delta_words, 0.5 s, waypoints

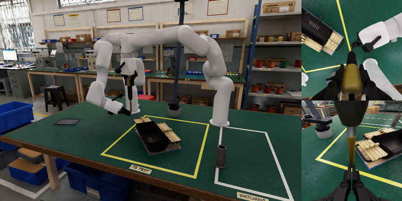R -165 445 1142, 91 42 -7, -8 0 -100, 2. L -139 236 1140, 0 100 0, -82 0 57, 35. Camera 530, -1 30 95, 100 2 0

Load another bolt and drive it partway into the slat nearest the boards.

R right 0 close 2 L down 1 ccw 5 close 35
